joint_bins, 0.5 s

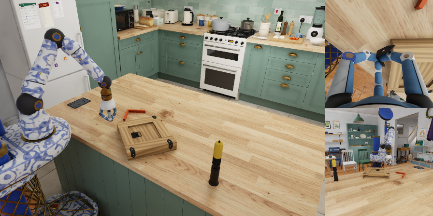R joints -15 36 -39 122 40 35 15, 428 -112 88, 0 0 -100, 41 -91 0, 1, tips 0 -9 132, 7 4 133, -7 3 132. Torso joints 531. Base. Camera -387 -1091 868, 71 51 -49, 58 -81 0

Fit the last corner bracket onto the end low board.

145 145 110 108 141 149 177 0 128 128 128 128 128 128 128 128 128 128 128 128 128
